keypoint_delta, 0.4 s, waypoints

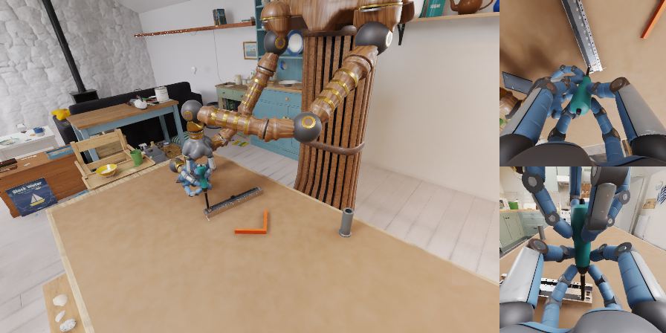R -250 595 913, 64 -1 -77, -55 69 -47, 35, tips 0 -31 174, 26 4 172, 4 23 171, -24 -3 172. L -243 527 909, -5 99 10, 82 10 -56, 28, tips 0 23 177, 24 -4 179, -3 -25 179, -24 2 175. Base. Camera 737, -4 49 87, 100 7 0

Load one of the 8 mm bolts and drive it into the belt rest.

R503506503490512490509490507t500518490i474496484m496479487r521503487 L502505500487499509511502493t500471481i458504467m503545465r539498473 B500501500
